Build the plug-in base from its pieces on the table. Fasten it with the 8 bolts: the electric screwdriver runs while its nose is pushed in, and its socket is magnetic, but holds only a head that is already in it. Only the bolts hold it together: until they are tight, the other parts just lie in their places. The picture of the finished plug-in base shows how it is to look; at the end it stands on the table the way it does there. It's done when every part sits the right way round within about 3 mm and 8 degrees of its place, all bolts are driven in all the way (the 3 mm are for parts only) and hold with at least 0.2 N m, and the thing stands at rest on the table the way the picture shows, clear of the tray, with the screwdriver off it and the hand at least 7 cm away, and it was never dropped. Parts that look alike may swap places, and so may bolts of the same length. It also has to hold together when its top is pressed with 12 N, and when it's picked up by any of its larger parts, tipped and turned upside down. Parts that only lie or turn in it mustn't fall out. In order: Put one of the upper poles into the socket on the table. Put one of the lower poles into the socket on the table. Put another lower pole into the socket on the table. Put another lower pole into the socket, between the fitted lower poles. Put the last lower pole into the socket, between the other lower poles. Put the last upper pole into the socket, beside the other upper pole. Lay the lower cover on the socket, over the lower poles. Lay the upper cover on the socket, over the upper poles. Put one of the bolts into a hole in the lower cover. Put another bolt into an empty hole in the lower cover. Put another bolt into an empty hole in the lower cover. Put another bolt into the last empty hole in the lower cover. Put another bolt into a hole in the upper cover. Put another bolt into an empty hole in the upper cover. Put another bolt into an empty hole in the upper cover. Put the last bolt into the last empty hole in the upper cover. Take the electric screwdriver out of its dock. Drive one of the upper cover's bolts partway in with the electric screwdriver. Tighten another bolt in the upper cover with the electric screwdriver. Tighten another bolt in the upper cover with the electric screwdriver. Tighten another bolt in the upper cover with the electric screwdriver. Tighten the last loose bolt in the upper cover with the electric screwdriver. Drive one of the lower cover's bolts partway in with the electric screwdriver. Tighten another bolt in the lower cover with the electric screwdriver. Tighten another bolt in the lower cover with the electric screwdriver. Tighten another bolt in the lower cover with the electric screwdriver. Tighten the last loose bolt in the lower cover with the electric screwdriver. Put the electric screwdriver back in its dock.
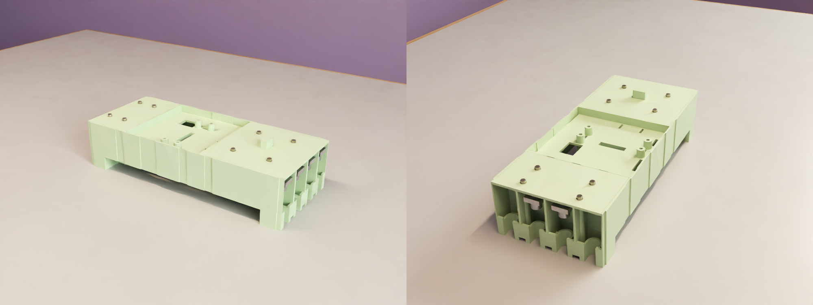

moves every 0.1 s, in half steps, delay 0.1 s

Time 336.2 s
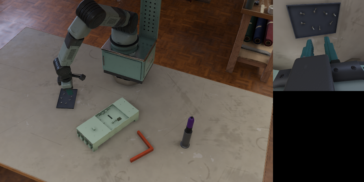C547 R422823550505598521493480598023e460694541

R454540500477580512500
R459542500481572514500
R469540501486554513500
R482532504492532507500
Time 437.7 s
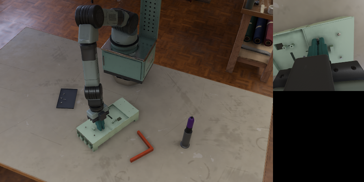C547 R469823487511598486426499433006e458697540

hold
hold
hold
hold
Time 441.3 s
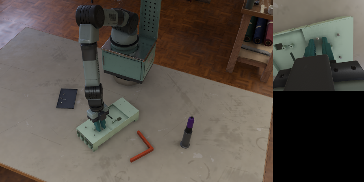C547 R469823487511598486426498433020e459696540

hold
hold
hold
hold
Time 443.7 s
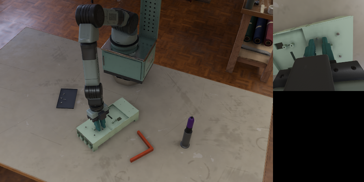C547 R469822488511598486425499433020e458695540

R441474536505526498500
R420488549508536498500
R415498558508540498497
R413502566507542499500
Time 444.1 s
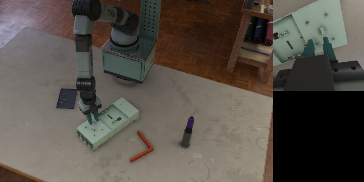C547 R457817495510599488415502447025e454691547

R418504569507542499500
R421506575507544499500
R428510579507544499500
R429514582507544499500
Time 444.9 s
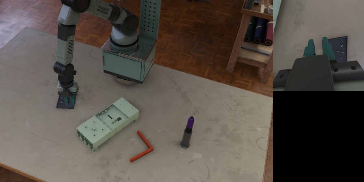C547 R426821527505600494401505509022e441688561

R452524599508548502500
R457526597507548504500
R463532599505548503500
R475536587505542503500
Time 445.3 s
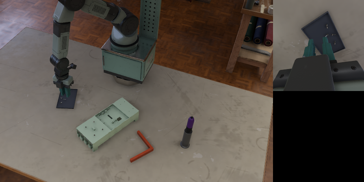C547 R416826547502600497409503542022e434690567

R485540567503532502500
R493538542503520502500
R498532520502510501500
R500518504
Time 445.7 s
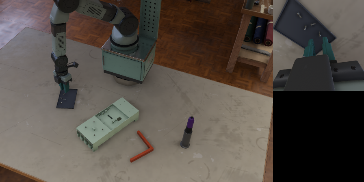C547 R412834562500600500422500563022e428695571

R501508503
hold
hold
hold
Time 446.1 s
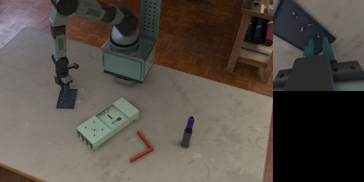C547 R412836563500600500423500564022e426697570

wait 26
R500500500500500500490
R499500502
R499502502
R499506502
R500508500500502500500
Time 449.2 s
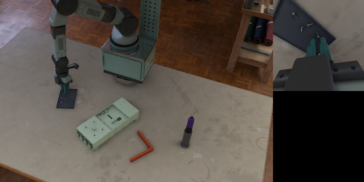C547 R412836563500600500423500564012e426697570

R500510500
R500514500500502500500
R500514500
R500512500
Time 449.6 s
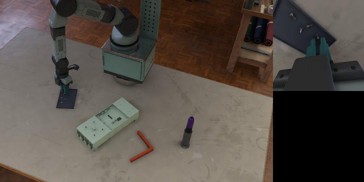C547 R412838563500600500424500565012e425699570

R498508499
R500504500500502500500
hold
hold
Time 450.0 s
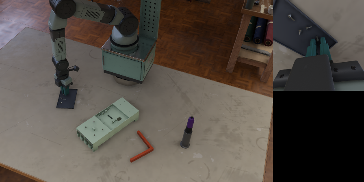C547 R412840563500600500424500565012e424701569

R500500500500500500488
hold
hold
hold
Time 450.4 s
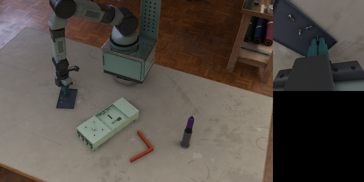C547 R412840563500600500424500565006e424701569

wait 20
R502498501
R502494501
R504484497501502498500
R512476491499504493500
R534470476498512483500
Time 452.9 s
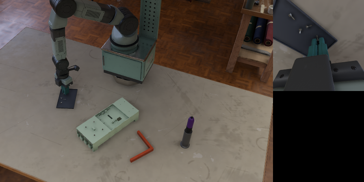C547 R413839563501600500425500566006e425700570

R556470460499522469500
R578470447500528459500
R590474440501532453500
R598474440503534449500
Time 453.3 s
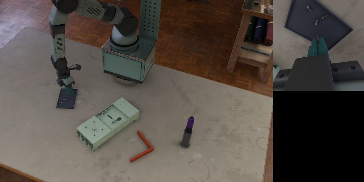C547 R423833556519598499435514575006e426696572

R598472443506534448500
R603470447509532448500
R603472454512530450500
R600472460515528449500
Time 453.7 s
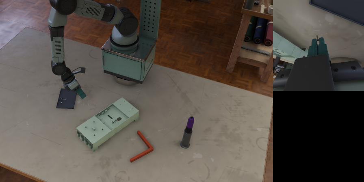C547 R444827544552585494463528589006e424699571

R600472460516526447500
R602472461519526446500e476552489
R605472464523524446500
R606472470524520445500
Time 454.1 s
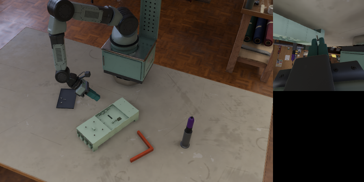C547 R465821536578562491492525597006e421708569

R607474473526516446500
R593482481522512453500
R575492489519510462500
R547504494511506476500
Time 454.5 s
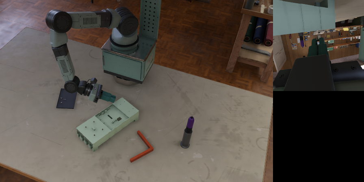C547 R487816530594531489509507599006e418721563

R523512497506502490500
R508510498
R501506498
R498502499500500500500
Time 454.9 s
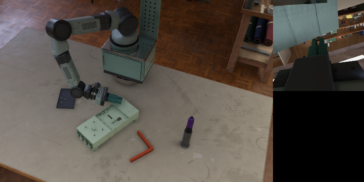C547 R493817529597521488512499599006e417729561

hold
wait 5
R500502500
R500506500
R500508500
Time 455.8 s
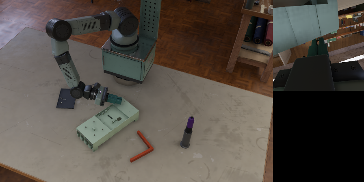C547 R493817529597521488512499599006e417730561

R500508500
hold
R501502498
R501502498
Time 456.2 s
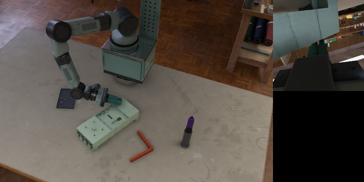C547 R493819529597521488512499599006e417731561

hold
hold
R499500502
hold
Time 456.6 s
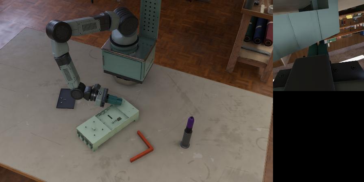C547 R493819529597521488512499599006e417731560

hold
R500502500
hold
hold
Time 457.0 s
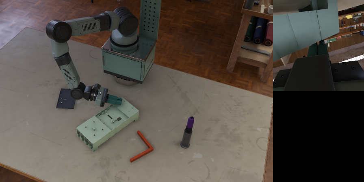C547 R493819529597521488512499599006e417731561

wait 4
R501500498
R501502498
R501502498
hold
R500500500500500500514
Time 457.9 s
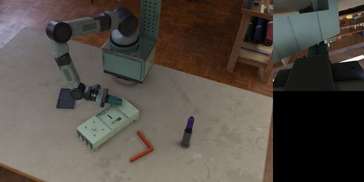C547 R493819529597521488512499599006e417732560

hold
hold
hold
hold
hold
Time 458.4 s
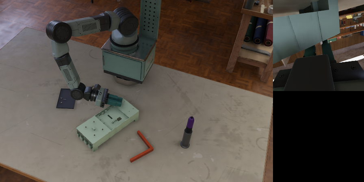C547 R493819529597521488512499599020e417732560

hold
hold
hold
hold
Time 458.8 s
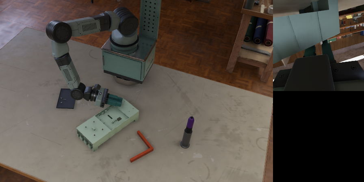C547 R493819529597521488512499599020e417732560

hold
hold
hold
hold
